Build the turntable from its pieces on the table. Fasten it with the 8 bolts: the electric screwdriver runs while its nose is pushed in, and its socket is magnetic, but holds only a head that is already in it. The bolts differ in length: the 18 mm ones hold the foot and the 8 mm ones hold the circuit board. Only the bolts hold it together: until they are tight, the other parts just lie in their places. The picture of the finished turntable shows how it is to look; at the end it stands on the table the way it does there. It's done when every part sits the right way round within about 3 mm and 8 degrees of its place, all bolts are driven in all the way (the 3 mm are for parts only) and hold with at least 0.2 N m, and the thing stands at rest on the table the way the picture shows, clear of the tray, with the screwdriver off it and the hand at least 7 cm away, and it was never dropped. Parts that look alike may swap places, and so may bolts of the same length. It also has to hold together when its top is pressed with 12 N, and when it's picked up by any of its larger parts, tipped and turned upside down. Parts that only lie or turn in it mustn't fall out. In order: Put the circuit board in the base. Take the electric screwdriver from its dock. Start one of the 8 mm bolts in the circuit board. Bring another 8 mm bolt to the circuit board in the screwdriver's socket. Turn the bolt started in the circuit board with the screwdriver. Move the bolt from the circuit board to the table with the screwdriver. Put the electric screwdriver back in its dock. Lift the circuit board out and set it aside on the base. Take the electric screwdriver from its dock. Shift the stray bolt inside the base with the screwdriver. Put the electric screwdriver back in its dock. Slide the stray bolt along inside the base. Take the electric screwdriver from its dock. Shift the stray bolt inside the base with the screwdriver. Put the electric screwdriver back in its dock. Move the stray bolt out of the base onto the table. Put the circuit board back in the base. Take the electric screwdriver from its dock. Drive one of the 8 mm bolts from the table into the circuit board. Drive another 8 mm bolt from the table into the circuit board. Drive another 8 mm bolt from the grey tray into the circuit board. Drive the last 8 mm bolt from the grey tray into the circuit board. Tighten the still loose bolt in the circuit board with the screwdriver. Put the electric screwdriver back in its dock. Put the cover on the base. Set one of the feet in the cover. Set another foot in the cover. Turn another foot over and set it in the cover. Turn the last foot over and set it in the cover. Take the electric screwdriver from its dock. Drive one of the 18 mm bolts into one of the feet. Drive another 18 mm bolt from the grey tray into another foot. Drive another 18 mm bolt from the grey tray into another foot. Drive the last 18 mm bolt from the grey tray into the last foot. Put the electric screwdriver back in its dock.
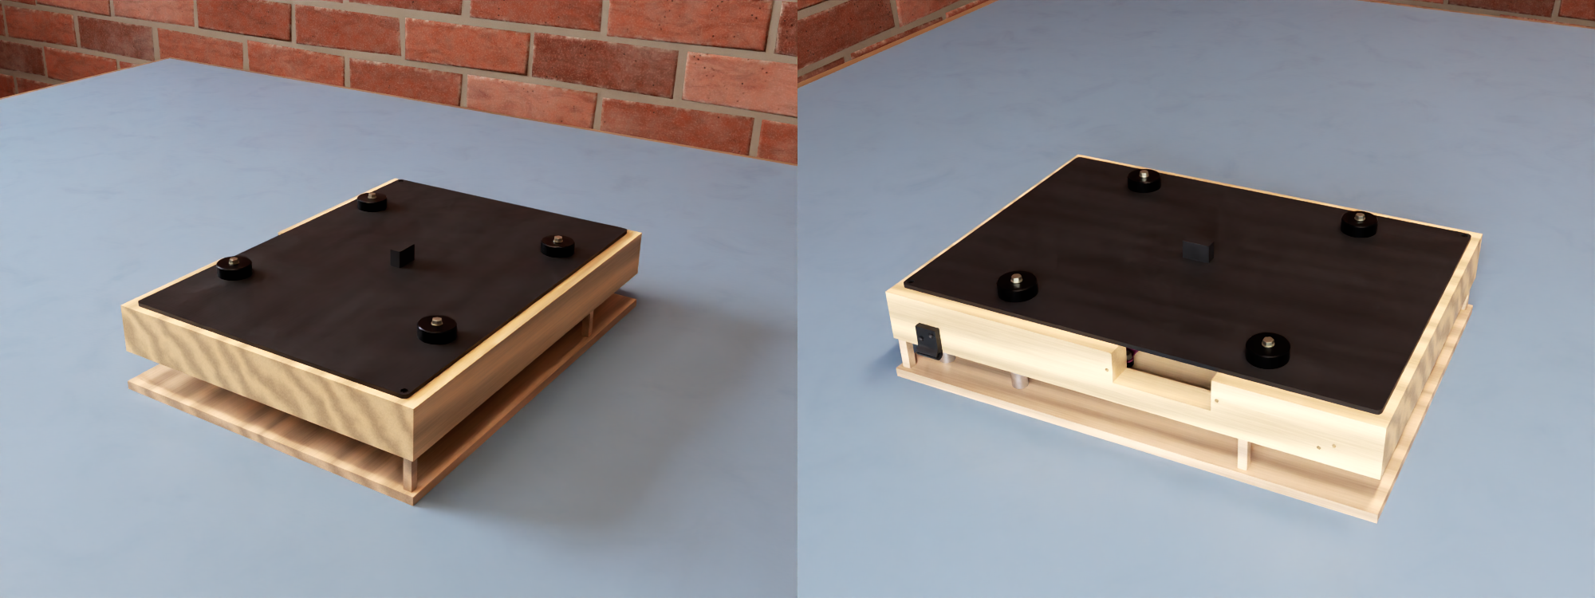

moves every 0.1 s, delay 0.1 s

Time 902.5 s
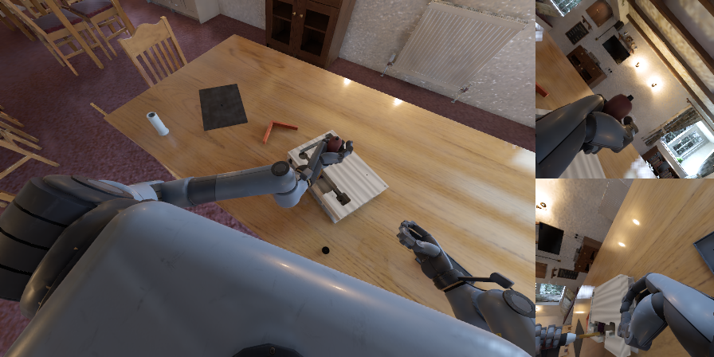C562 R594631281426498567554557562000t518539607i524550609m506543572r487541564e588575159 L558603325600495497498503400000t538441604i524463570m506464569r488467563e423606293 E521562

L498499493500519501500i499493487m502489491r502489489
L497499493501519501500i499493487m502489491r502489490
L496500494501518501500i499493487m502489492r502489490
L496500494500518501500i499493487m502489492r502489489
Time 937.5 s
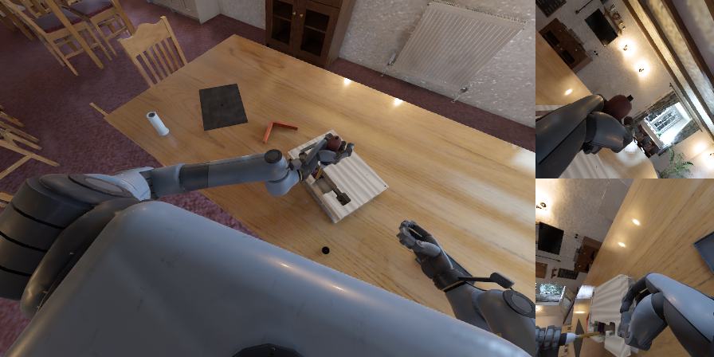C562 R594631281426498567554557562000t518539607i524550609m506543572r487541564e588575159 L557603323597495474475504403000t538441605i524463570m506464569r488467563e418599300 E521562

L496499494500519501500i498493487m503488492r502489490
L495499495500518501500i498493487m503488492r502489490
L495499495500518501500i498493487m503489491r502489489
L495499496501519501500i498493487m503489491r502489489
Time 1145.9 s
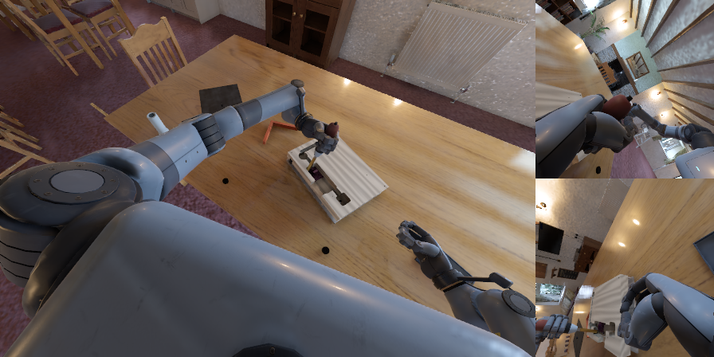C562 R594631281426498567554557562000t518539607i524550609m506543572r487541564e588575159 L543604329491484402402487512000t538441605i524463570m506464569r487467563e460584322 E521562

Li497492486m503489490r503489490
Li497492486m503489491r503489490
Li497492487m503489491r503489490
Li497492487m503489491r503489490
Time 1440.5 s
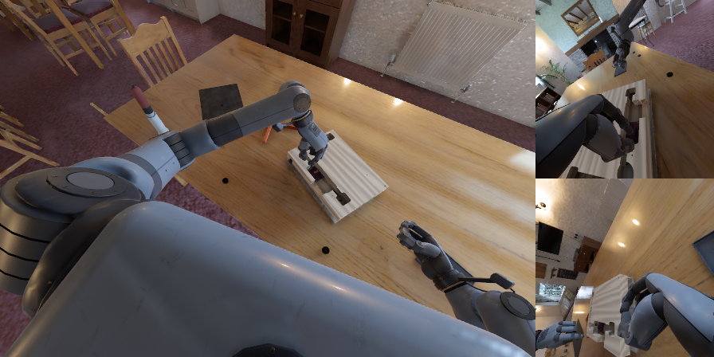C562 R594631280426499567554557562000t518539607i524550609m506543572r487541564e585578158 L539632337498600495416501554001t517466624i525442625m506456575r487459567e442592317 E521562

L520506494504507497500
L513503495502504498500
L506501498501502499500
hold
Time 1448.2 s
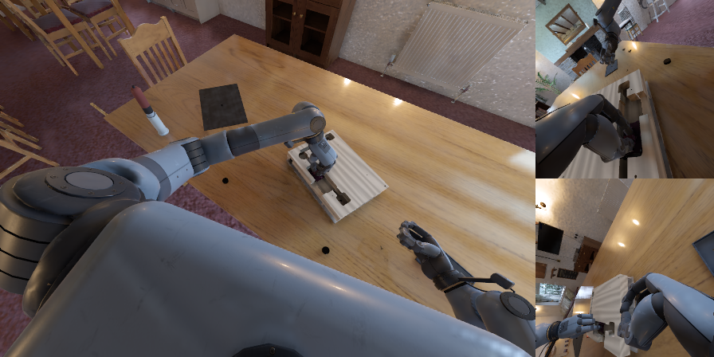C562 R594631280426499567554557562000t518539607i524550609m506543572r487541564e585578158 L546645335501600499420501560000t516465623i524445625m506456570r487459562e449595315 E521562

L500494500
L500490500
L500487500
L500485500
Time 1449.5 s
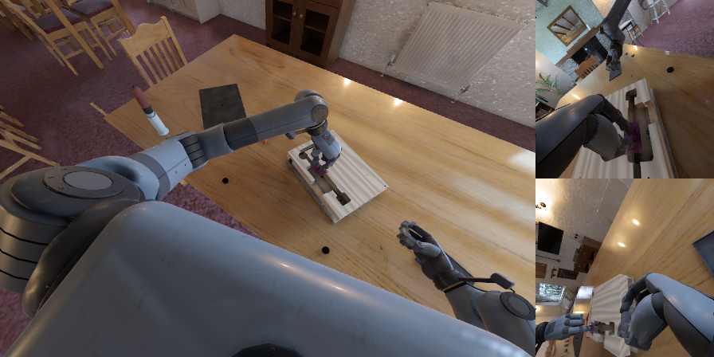C562 R594631280426499567554557562000t518539607i524550609m506543572r487541564e585578158 L546635335501600499420501560000t516465624i524445625m506456570r487459562e448593317 E521562

hold
hold
hold
hold
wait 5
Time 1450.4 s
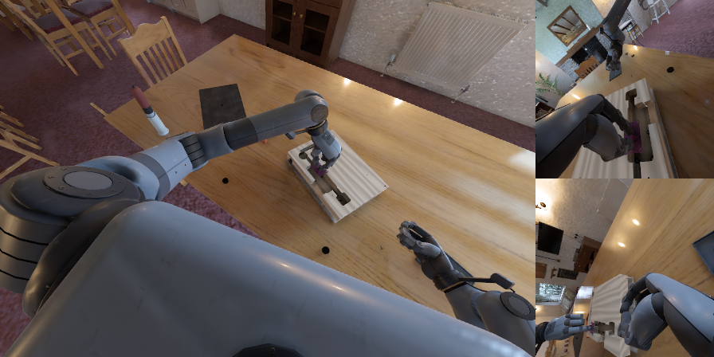C562 R594631280426499567554557562000t518539607i524550609m506543572r487541564e585578158 L546635335501600499420501560000t516465623i524445625m506456570r487459562e448593317 E521562

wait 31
L502500501501500500500
L506500503
L512500506502500500500
L517501509503499501500
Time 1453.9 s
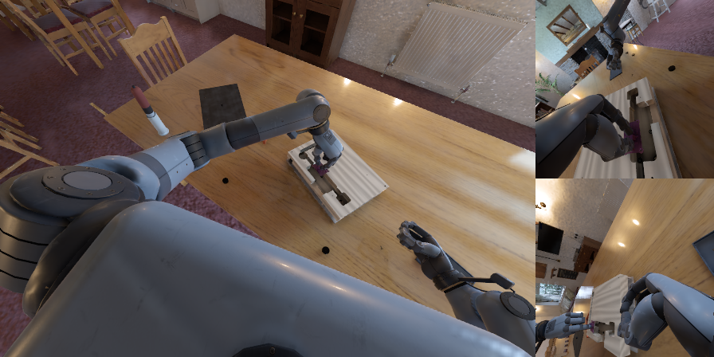C562 R594631280426499567554557562000t518539607i524550609m506543572r487541564e585578158 L549635336501600501420500560000t516465623i524445625m506456570r487459562e451592317 E521562

L521501511504499501500
L522501511504500501500
L522501512504500501500
L522501512504499500500
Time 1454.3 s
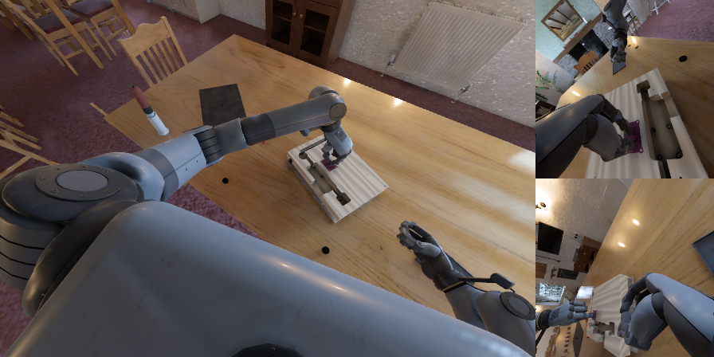C562 R594631280426499567554557562000t518539607i524550609m506543572r487541564e585578158 L558636341499600506420495559000t516465623i524445625m506456570r487459562e462589319 E521562

L520501511504499500500
L517502510503500500500
L511504507502500500500
L505506503
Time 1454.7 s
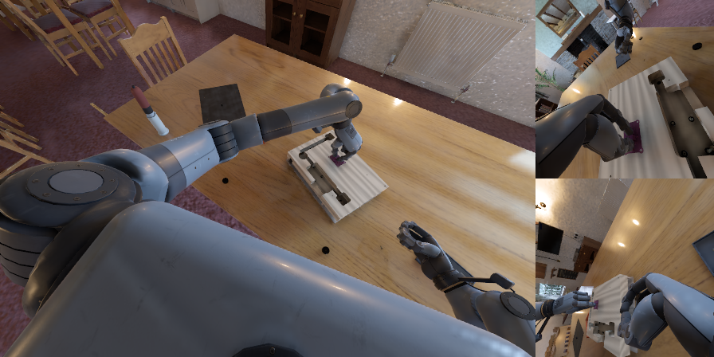C562 R594631280426499567554557562000t518539607i524550609m506543572r487541564e585578158 L566637346498599510419492559000t516465623i524445625m506456570r487459562e470585319 E521562

L501506501
L500504499
L500503499
hold
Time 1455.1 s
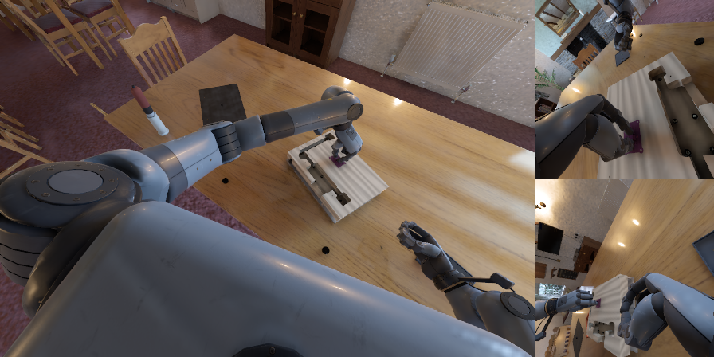C562 R594631280426499567554557562000t518539607i524550609m506543572r487541564e585578158 L566639346498599511419492558000t516465623i524445625m506456570r487459562e471586319 E521562

L500501500
hold
hold
hold
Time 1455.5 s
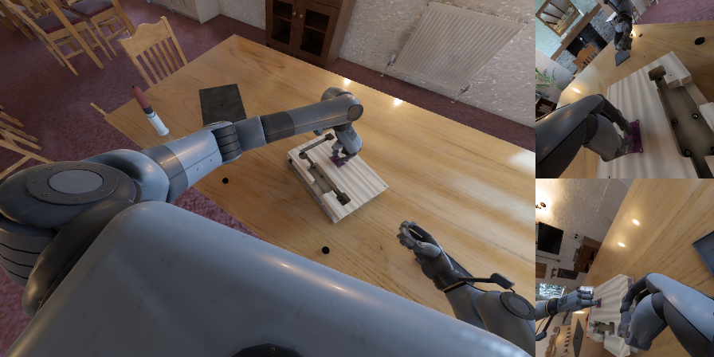C562 R594631280426499567554557562000t518539607i524550609m506543572r487541564e585578158 L566640346498599511419492558000t516465623i524445625m506456570r487459562e471586319 E521562

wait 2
L500500501t501498500i500502500
L500499501t500499500i500501500
Lt500501500i500499500
L501498500t500502500i500498500
L501496500t500499500i500501500
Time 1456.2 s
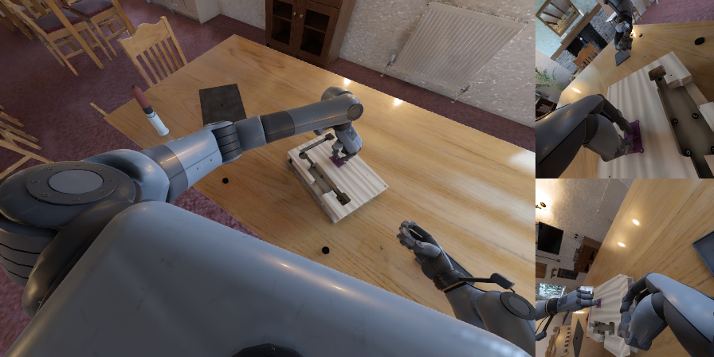C562 R594631280426499567554557562000t518539607i524550609m506543572r487541564e585578158 L566639346498599511419492558000t516466624i524444625m506456570r487459562e471586319 E521562

L500494500t500500499i500500499
L500493500t500505500i500494500m500500502r500500502
L500492500i501492500m500500503r500500503
L501489500m500500504r500500503
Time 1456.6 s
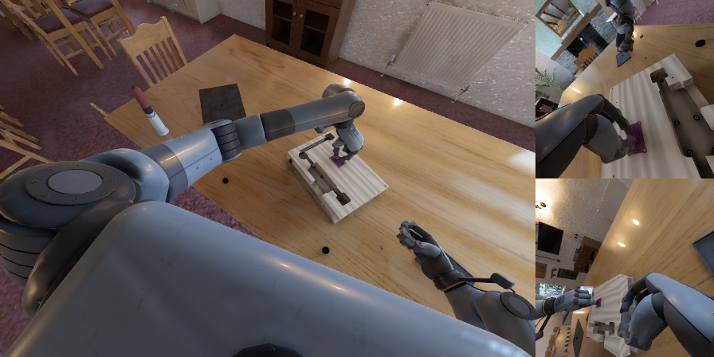C562 R594631280426499567554557562000t518539607i524550609m506543572r487541564e585578158 L566636346498599511419492558005t516469624i525440625m506456572r487460564e471585319 E521562

L501484499r500500503
L500482499
L500485501t501500500
L500490501
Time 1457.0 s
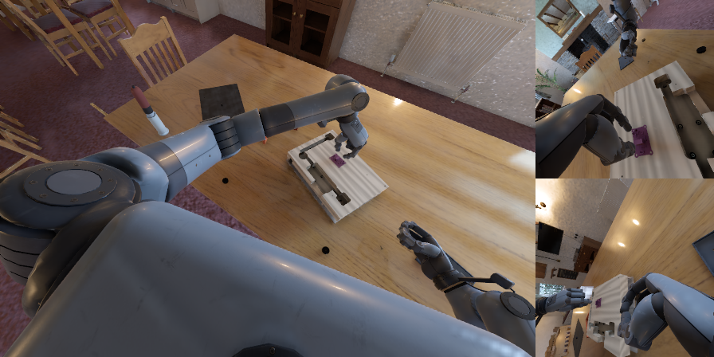C562 R594631280426499567554557562000t518539607i524550609m506543572r487541564e585578158 L567630346498599511419492558008t516471624i525437625m506456574r487460567e470584321 E521562

hold
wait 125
Lt500501501i500497501m500500502
Lt499511502i501486503m500499514r500501505
Lt499526502i502474502m500484536r500497528
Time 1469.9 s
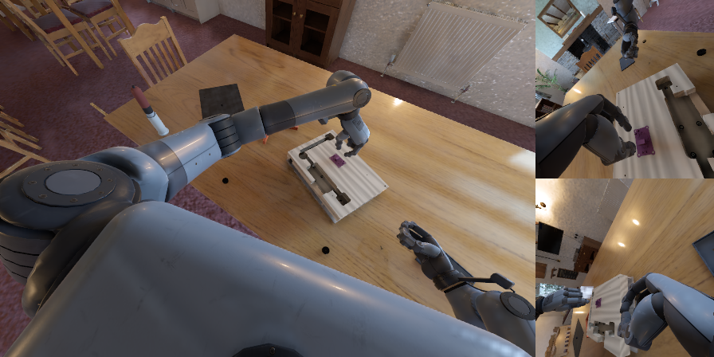C562 R594631280426499567554557562000t518539607i524550609m506543572r487541564e585578158 L567628346498599511419492558010t517472624i525435626m506456576r487460567e471583321 E521562

Lt500534499i503465498m500455546r498469551
Lt501531496i503472496m500446534r496441547
Li502483496m500457513r495443525
Lm500476501
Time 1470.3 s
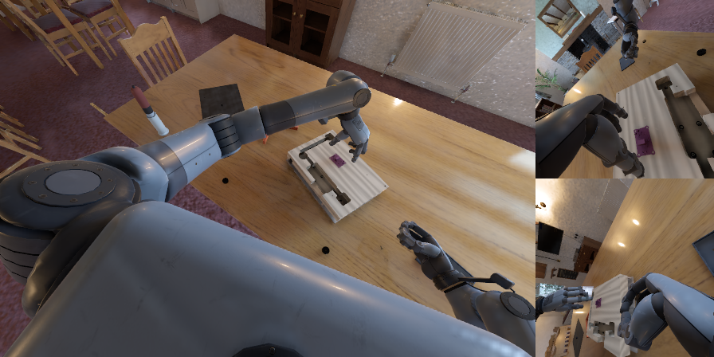C562 R594631280426499567554557562000t518539607i524550609m506543572r487541564e585578158 L567628346498599511419492558087t517507624i529398625m506410625r484420622e471583321 E521562

Lm500488499r498483498
hold
hold
hold
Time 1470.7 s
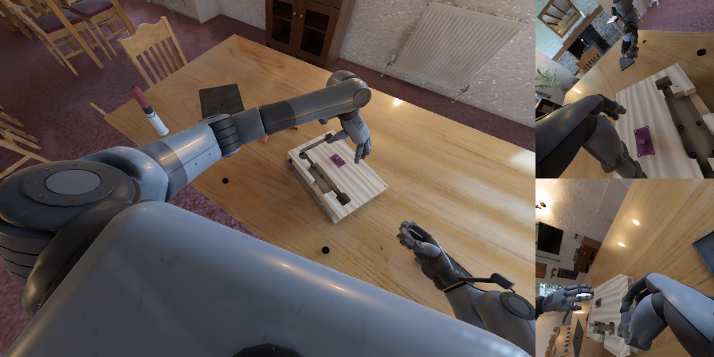C562 R594631280426499567554557562000t518539607i524550609m506543572r487541564e585578158 L567628346498599511419492558096t517512622i529394623m506393625r482394621e471583321 E521562

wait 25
L499498500
L499495501
L500491501
L500486500500499500500
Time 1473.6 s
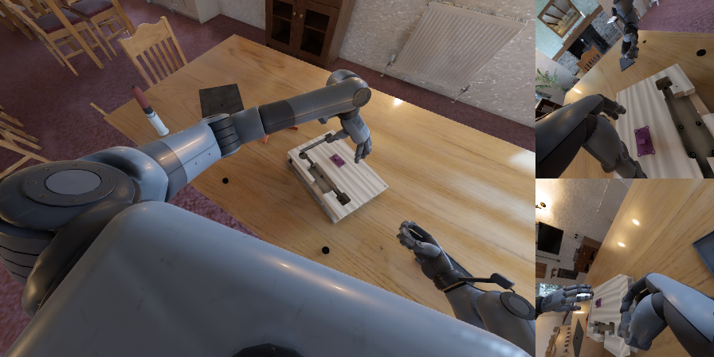C562 R594631280426499567554557562000t518539607i524550609m506543572r487541564e585578158 L567627346498599511419492558096t517512622i529394623m506393624r482393621e470582321 E521562

L500479500499498501500
L500471500498496501500e499488507
L499464499497494502500
L498459500496492503500
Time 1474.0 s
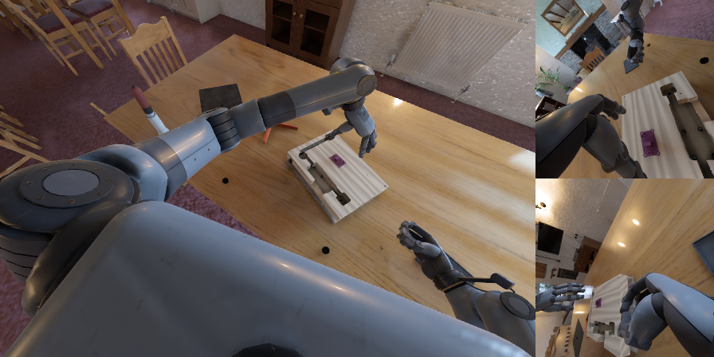C562 R594631280426499567554557562000t518539607i524550609m506543572r487541564e585578158 L567616346497600509417492555096t517513622i529394623m506393624r482393621e470578324 E521562

L499455501495490503500
L500453501494488503500
L500454501493487503500
L498455501492486503500
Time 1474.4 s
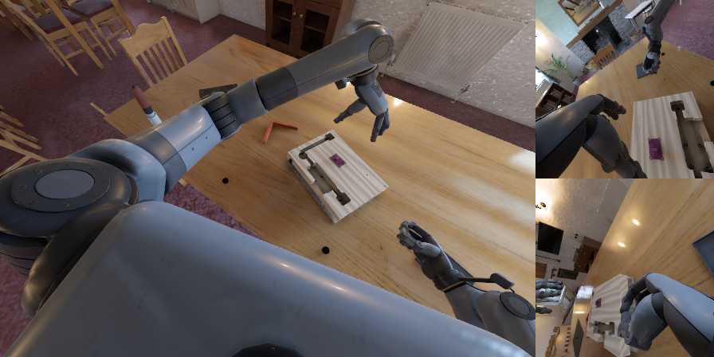C562 R594631280426499567554557562000t518539607i524550609m506543572r487541564e585578158 L566596346492600500409493541096t517513622i529394623m506393624r482393621e472570327 E521562

L494460502492486502500
L487467504492486502500
L479475507492486502500
L470482509492486501500
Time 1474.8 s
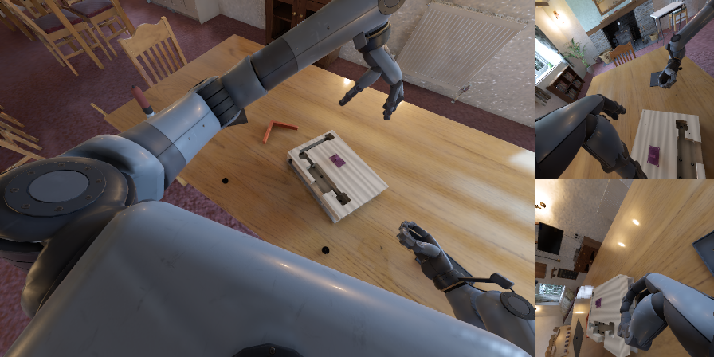C562 R594631280426498567554557562000t518539607i524550609m506543572r487541564e585578158 L562579347490598486402493521096t517513622i529394623m506393624r482393621e468566329 E521562

L463490511491485500500
L457497512491485500500
L453501513492486500500
L452501512492487500500
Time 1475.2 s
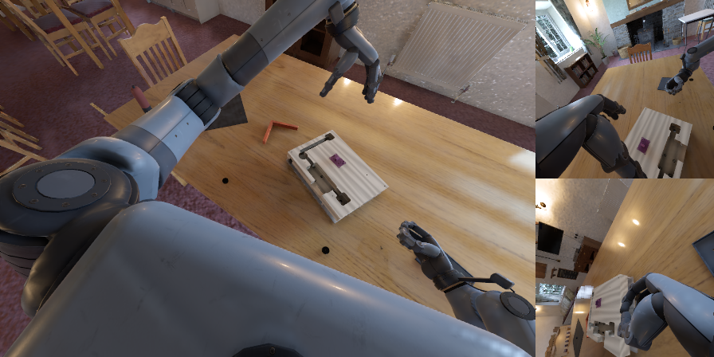C562 R594631280426499567554557562000t518539607i524550609m506543572r487541564e585578158 L545576352495596471400494499096t517513622i529394623m506393624r482393621e453572329 E521562

L452500511491487499500e458510493
L452500512491486499500
L453500514492486499500
L452500514492486498500
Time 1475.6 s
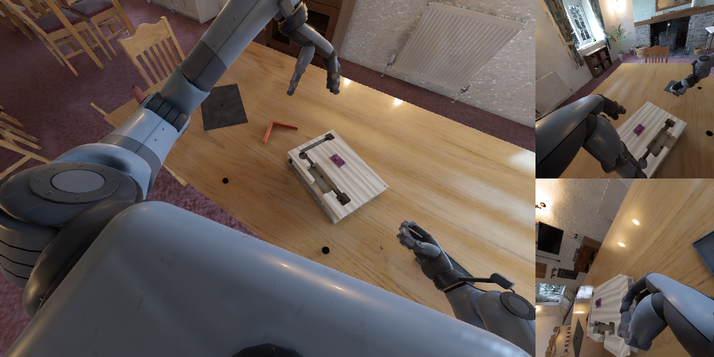C562 R594631280426499567554557562000t518539607i524550609m506543572r487541564e585578158 L524576357504591459403495478096t517513622i529394623m506393624r482393621e435576325 E521562

L450500513492486497500
L451500512492486497500
L451500512492486497500
L451502510493486497500
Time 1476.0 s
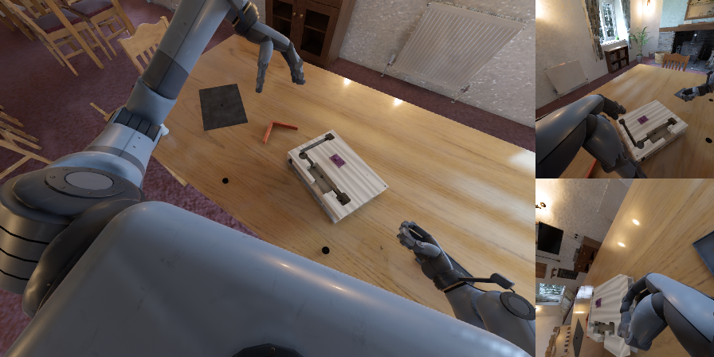C562 R594631280426499567554557562000t518539607i524550609m506543572r487541564e585578158 L503575362519585451409496458096t517513622i529394623m506393624r482393621e419580317 E521562

L451503509493486496500
L451501510493486495500
L452499510493487495500
L451500512493486495500
